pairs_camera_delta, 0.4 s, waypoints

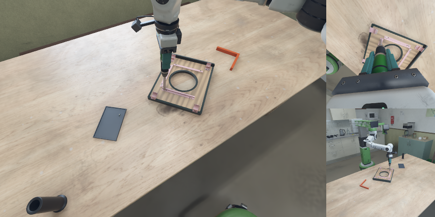R 8 -172 536, -2 52 85, -18 -84 51, 31. Base. Head -31 59. Camera 559, 0 -51 -86

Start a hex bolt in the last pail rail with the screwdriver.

position x=+2 y=+1 z=+0 rotation rx=+0.6 ry=+0.0 rz=+0.0 grip=-31 | base forward=+0 left=+0 turn_left=+0.0
